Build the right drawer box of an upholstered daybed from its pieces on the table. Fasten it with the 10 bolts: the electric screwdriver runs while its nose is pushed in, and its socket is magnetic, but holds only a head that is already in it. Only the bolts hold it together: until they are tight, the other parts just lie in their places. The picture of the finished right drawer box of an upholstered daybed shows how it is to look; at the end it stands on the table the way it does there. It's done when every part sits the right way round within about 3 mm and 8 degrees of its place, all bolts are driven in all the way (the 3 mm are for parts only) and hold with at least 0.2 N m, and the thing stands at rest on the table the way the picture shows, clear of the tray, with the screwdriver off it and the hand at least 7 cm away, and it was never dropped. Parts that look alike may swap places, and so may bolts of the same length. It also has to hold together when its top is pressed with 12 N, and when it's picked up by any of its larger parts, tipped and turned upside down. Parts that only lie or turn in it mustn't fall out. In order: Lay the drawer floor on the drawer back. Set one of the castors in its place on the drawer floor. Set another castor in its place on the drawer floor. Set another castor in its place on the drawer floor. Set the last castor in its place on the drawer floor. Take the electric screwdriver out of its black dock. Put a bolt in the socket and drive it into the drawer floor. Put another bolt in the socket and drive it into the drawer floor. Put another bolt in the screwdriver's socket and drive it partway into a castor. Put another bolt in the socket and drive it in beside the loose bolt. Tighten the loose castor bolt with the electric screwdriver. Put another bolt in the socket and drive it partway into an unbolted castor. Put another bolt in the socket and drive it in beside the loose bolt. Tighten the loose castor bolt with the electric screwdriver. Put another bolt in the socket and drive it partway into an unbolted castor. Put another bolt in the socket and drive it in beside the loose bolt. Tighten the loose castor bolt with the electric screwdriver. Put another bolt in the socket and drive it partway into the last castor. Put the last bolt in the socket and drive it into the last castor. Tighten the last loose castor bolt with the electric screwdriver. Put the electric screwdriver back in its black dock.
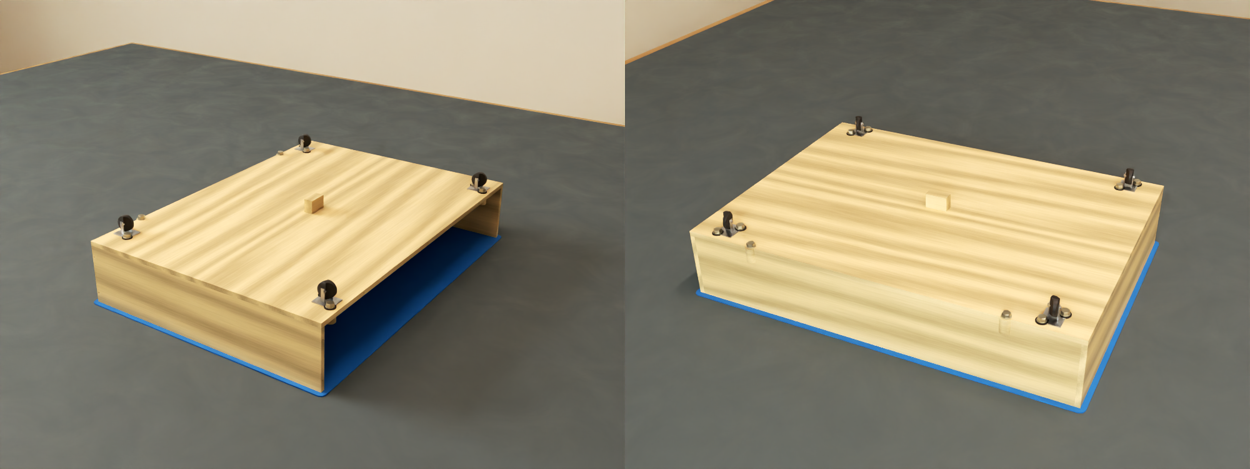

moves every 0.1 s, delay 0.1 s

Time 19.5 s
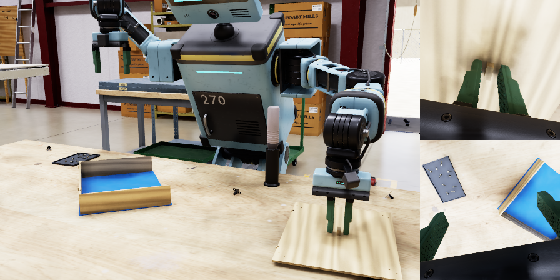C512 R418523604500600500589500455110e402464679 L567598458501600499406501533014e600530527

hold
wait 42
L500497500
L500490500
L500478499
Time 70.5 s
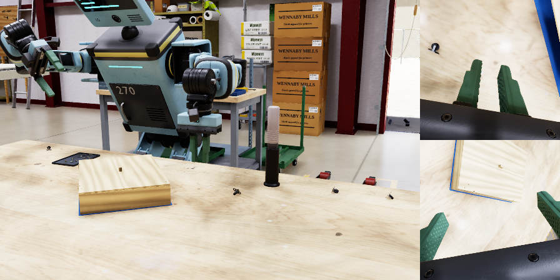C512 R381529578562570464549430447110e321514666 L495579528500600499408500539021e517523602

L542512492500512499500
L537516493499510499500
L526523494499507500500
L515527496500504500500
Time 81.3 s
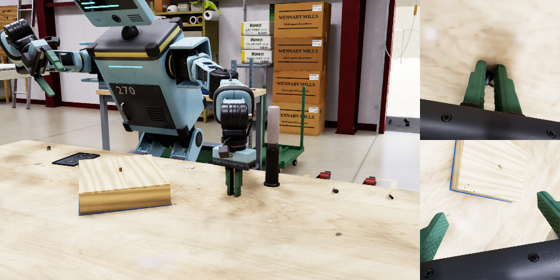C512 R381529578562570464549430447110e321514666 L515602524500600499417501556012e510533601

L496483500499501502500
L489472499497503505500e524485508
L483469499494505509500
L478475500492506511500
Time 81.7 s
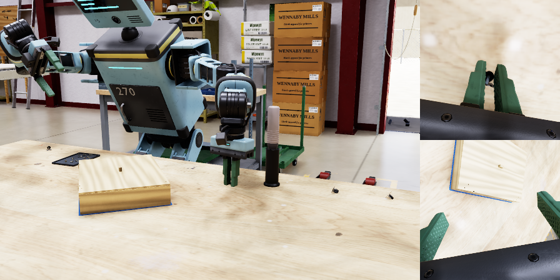C512 R381530578562570464549430447110e321515666 L512593524496600496419499559012e516529602

L474480498491507513500
L472488498492507513500
L472490499491507514500
L473491500491507514500
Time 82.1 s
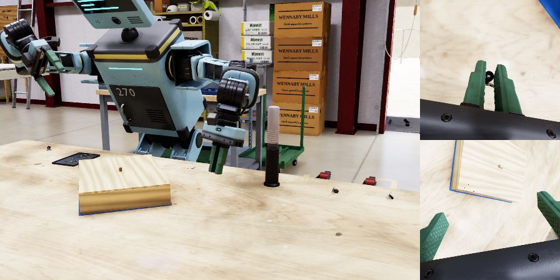C512 R381529578562570464549430447110e321515666 L500585523476596484426493567012e526527608

L474491500491507513500
L474491499490508513500
L473491500490508514500
L473490500491507514500
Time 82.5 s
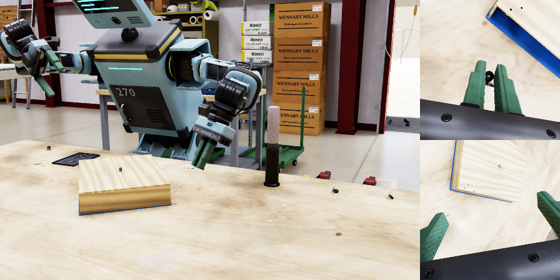C512 R381529578562570464549430447110e321515666 L489581523455586475437489577012e531529612

L473489501491507513500
L474489501491507513500
L474490501491507513500
L474490500491507513500e500504502
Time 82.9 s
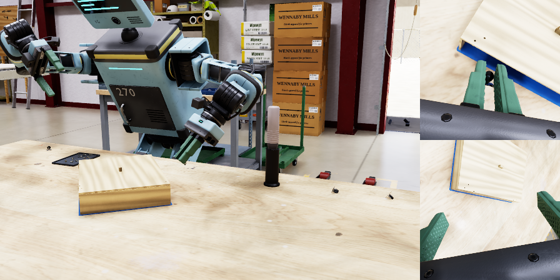C512 R381529578562570464549430447110e321515666 L477576524436571470448489585012e534531614

L474490500490507513500
L474490501490507513500
L474494502491508513500
L474497501491508513500
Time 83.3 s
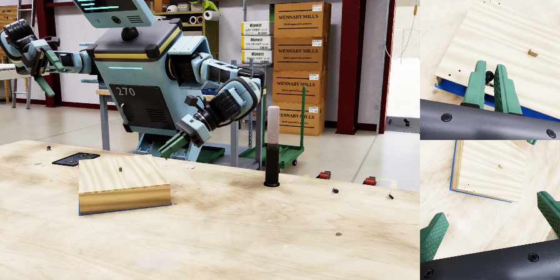C512 R381529578562570464549430447110e321515666 L465571524420552469460492591012e534534614

L477507501492506512500
L482519501494504509500
L490523501496503506500e487524500
L496519501
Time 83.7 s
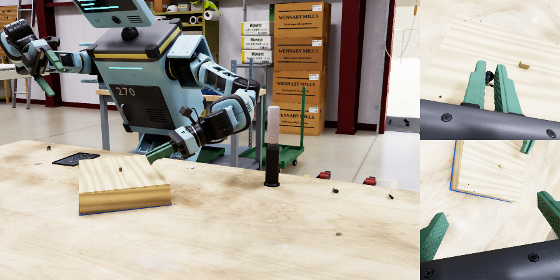C512 R381529578562570464549430447110e321515666 L456576525411535472469496595012e529542613

L500512501e495512502
L500505501
L500501500
hold
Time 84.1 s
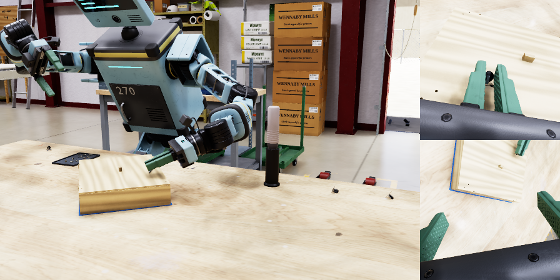C512 R381529578562570464549430447110e321514666 L456581525410534472469497595012e526548614

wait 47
L500501500500500500509
L500502500
L500504500
L500504500
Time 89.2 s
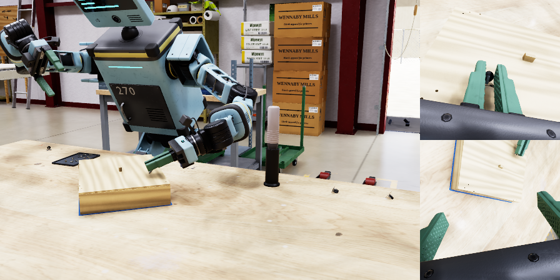C512 R381529578562570464549430447110e321514666 L456581525410534472469497595012e526548613

L500504500
L500503500
L500503500
L501502500
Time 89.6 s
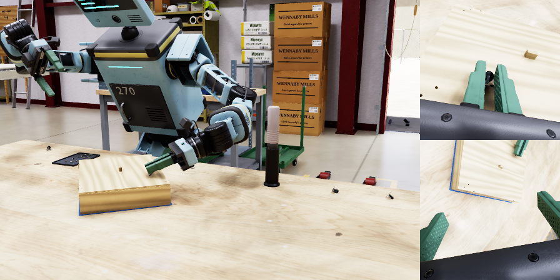C512 R381529578562570464549430447110e321514666 L456583525410534472469497595012e525549613

L502502501
L502501501
L502501501
L502501501
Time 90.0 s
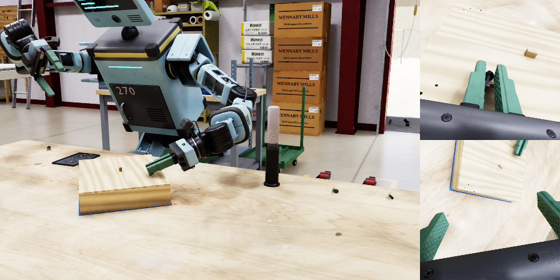C512 R381529578562570464549430447110e321514666 L456583525410534472469497595012e526549614

L502502501
L502502501
L502502500
L502502500
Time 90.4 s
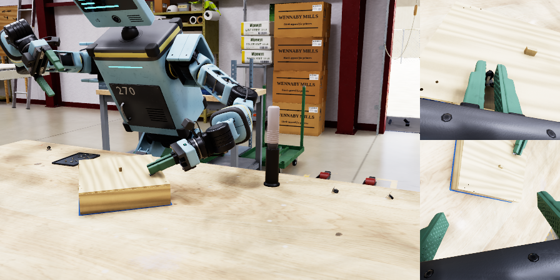C512 R381529579562570464549430447110e321514666 L457583526410534472469497595012e526549614

L502502500500500500515
L501501500500500500509
hold
hold
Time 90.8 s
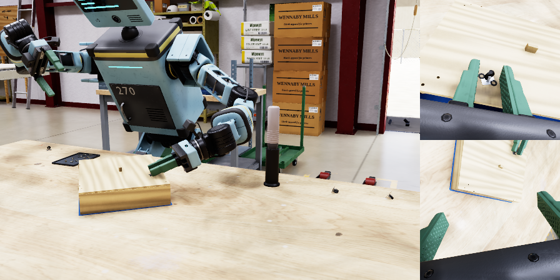C512 R381529578562570464549430447110e321514666 L458584526410534472470497595021e526550614

L500500500
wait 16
L500498500
L500492500
L500485500500500498500
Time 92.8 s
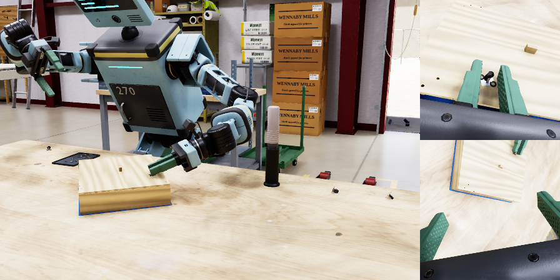C512 R381529578562570464549430447110e321514666 L458583526410534472470497595021e526550614

L500478500501500493500
L499477500503501489500
L499484500504501485500
L500493500505501483500
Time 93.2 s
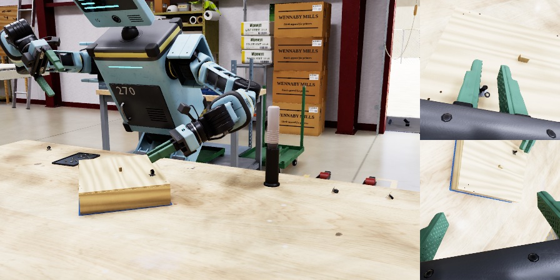C512 R381529579562570464549430447110e321514666 L457574526415545474470498595021e529543613

L501498500505501483500
L500500500505501483500
L500501501505501482500
L500501501505500482500
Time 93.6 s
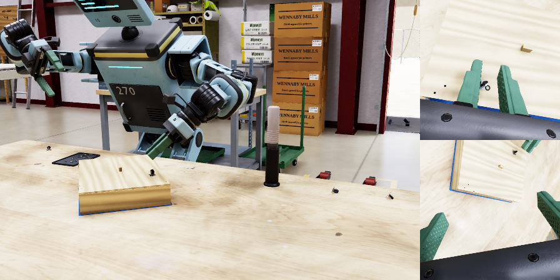C512 R381529578562570464549430447110e321514666 L458574526430568479471499596021e526536609

L500500500505500482500
L501500500505501482500
L501500501505501482500
L501500501505501483500
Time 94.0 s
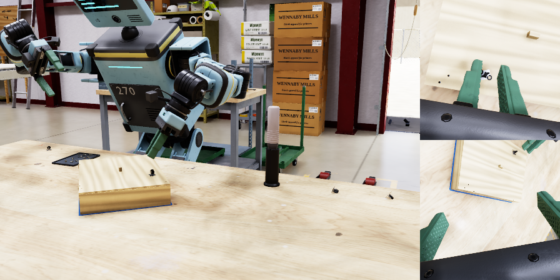C512 R381529578562570464549430447110e321514666 L458574526451586486471500596021e519532604

L501499500504501483500
L502499501504501482500
L502499501505501482500
L501500500505501483500
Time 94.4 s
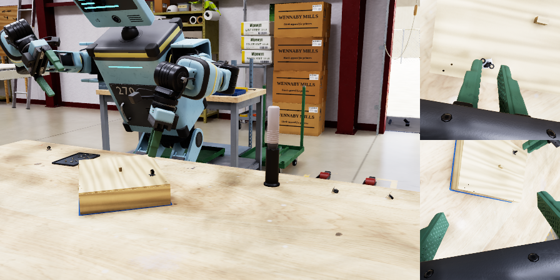C512 R381529578562570464549430447110e321514666 L459573527475597492473501596021e510527599

L501505500505501483500
L502510501504501485500
L501513501502500491500
L501512500
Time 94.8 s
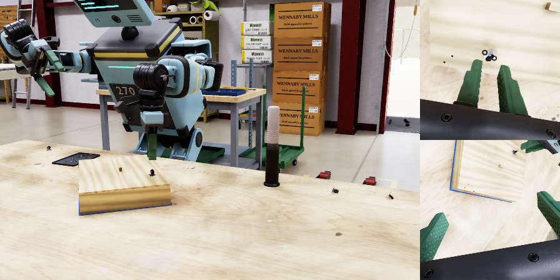C512 R381529578562570464549430447110e321514666 L459576527498600499474501597021e497525596

L500508500500500499500
hold
hold
hold
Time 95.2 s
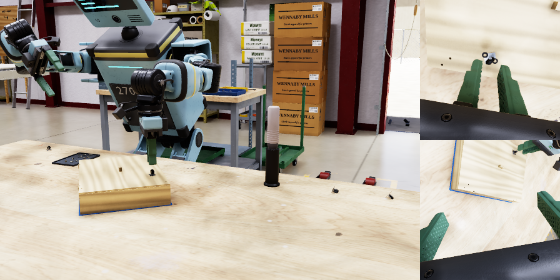C512 R381529578562570464549430447110e321514666 L459579527500600499474501597021e496526595

hold
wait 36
L500500500500502500500
L500501500500505500500
L500502500500509500500
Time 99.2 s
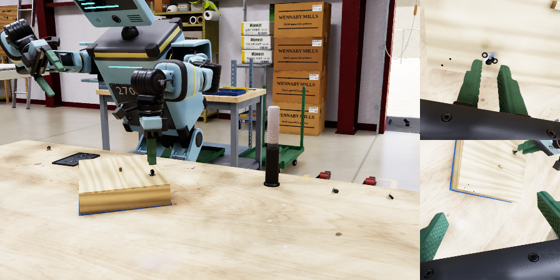C512 R381529578562570464549430447110e321514666 L459579527500600499476501597021e496526595

L500502500500513500500e500497500
L500503500500515500500
L501503499500516500500
L501504500500516500500
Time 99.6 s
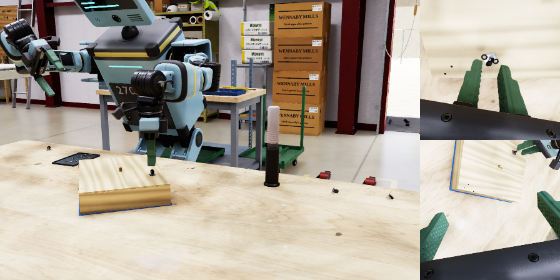C512 R381529578562570464549430447110e321514666 L460580527500600499496501600021e496525595

L500503500500516500500
L500505500500515500500
L499508500500513500500
L500509500500509500500
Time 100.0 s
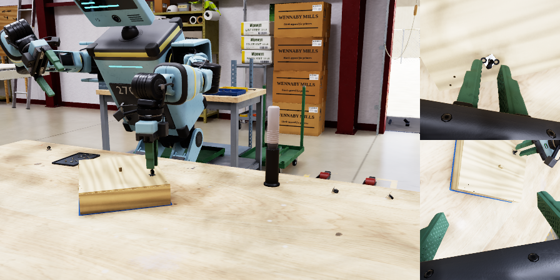C512 R381529578562570464549430447110e321514666 L460582527499600499520501598021e495526596

L500510500500504500500
L500509500
hold
hold
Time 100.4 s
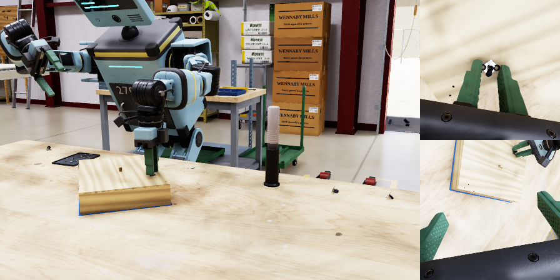C512 R381529578562570464549430447110e321514666 L459586527499600500526501597021e495528596

L500499500500500500479
hold
hold
hold
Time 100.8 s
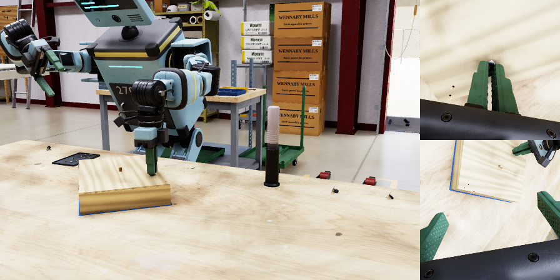C512 R381529578562570464549430447110e321514666 L459586527499600500526501597006e495528596

hold
hold
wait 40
L500495500
L499489501500499500500
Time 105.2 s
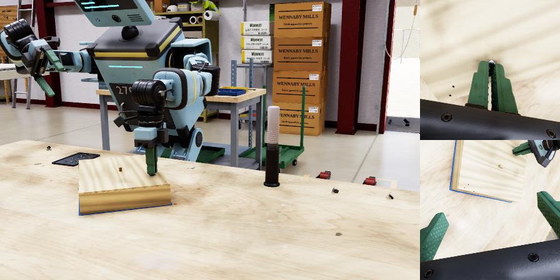C512 R381529578562570464549430447110e321514666 L459586527499600500526501597006e495528596

L498481506500494500500
L496477513500489500500
L494482518500486500500
L494491522500484500500e519496504
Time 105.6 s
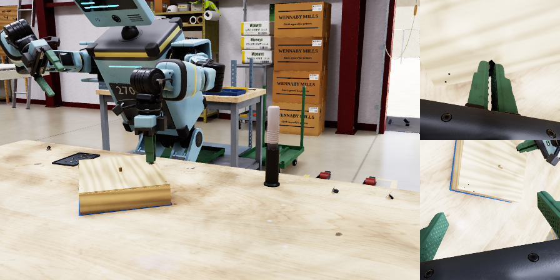C512 R381529578562570464549430447110e321514666 L458577531499600499514501599006e499526596

L494497524501482500500
L493499523501482501500
L493500523501483501500
L494501523501482500500
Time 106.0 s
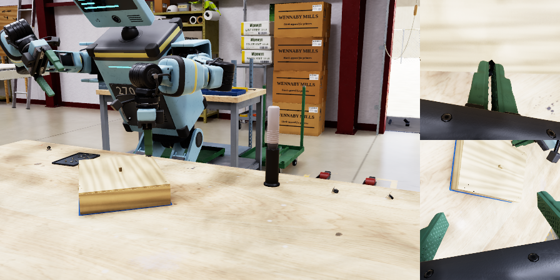C512 R381529578562570464549430447110e321514666 L455576541499600499487501599006e506525598

L494500522500482500500
L493500522500482500500
L494500522501482500500
L494500523501482500500e509498504
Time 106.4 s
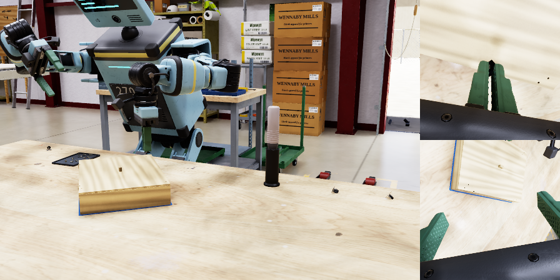C512 R381529578562570464549430447110e321514666 L452576551500600499461501592006e512526600

L494500523500482500500
L494500523500483501500
L494501523501483501500
L494501523501482500500
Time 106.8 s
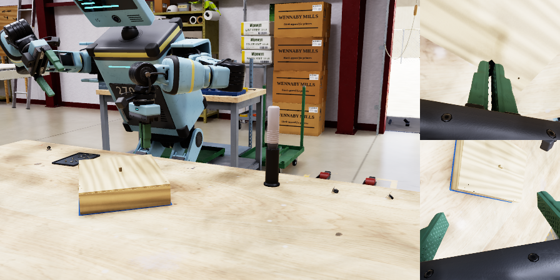C512 R381529578562570464549430447110e321514666 L450576561499600498437501578006e516526602

L493505522500483500500
L494511521500484500500
L496514514501489500500
L498514506500495500500
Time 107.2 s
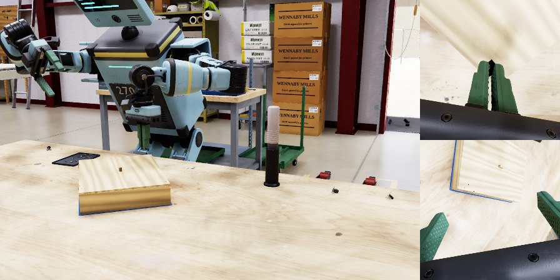C512 R381529579562570464549430447110e321514666 L447579570500600499420501560006e518528603

L499509502
L500503500
hold
hold
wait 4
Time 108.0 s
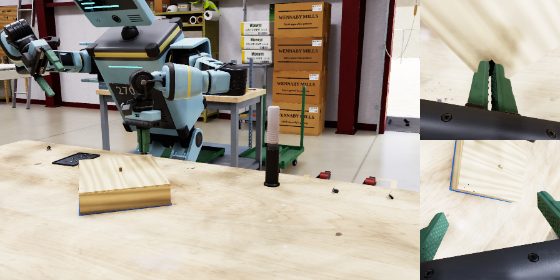C512 R381529578562570464549430447110e321514666 L447582571500600498419501558006e518529603

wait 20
L501501501
L503502504
L505504506
L506506507
L505507506
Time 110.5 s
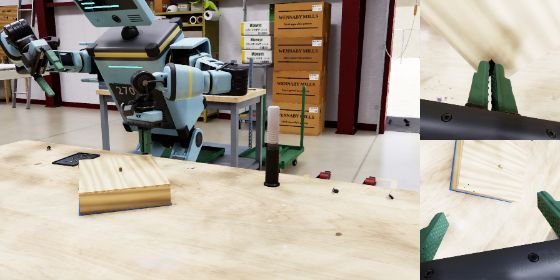C512 R381529578562570464549430447110e321514666 L448583573500600498419501558006e519530604

L503506503
L501504501
hold
L500501500
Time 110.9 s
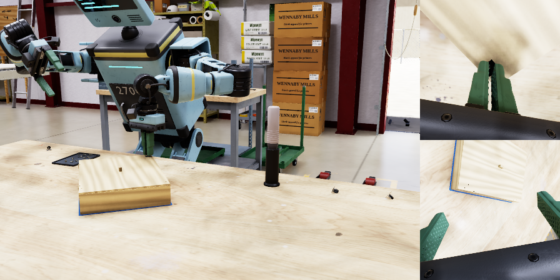C512 R381529578562570464549430447110e321514666 L450586574500600498419501558006e521530605

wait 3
L500500500
hold
L500499500
L500499501
L500500501
L500501501
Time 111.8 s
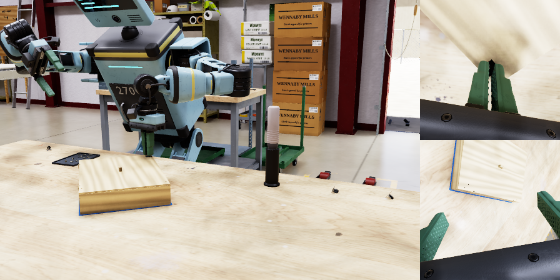C512 R381529578562570464549430447110e321514666 L450586575500600498419501558006e521530605

L499501500
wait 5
L500500500
L500499501
hold
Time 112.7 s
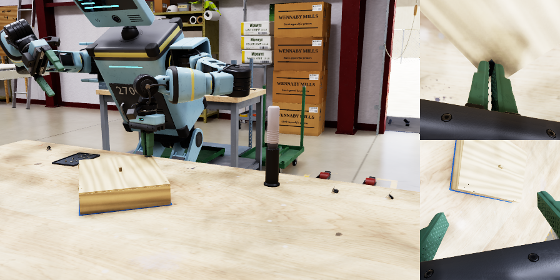C512 R381529578562570464549430447110e321514666 L450586575500600498419501558006e521531605

L501501499
hold
L500502500
hold
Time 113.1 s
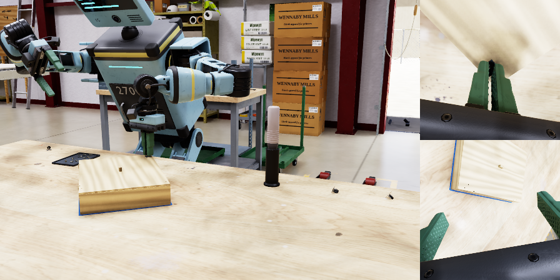C512 R381529579562570464549430447110e321514666 L450586575500600498419501558006e521531605

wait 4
L500502500501500500523
hold
hold
hold
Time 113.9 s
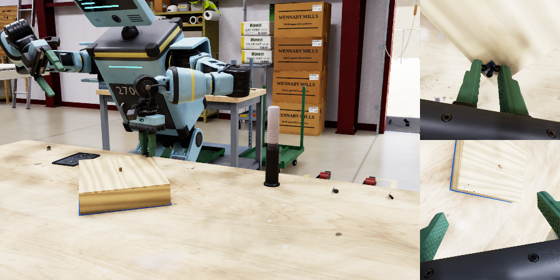C512 R381529578562570464549430447110e321514666 L450587575500600499419501558029e521531605

hold
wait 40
L500497500e501495500
L500492500
L499484502
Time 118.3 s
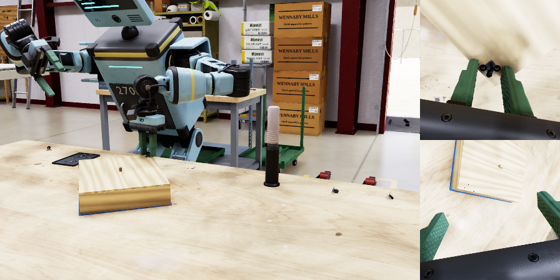C512 R381529578562570464549430447110e321514666 L450586575500600499419501558029e521530605

L498474505
L495468509
L491469515
L490476517
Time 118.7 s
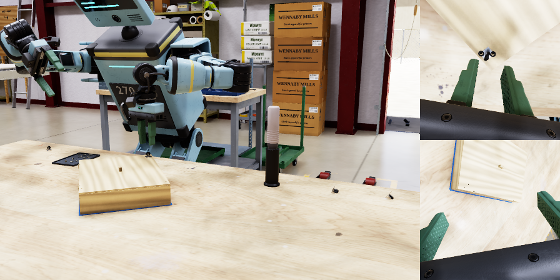C512 R381529578562570464549430447110e321514666 L449576577500600499419501558029e521527605

L493485514
L496492508
hold
hold
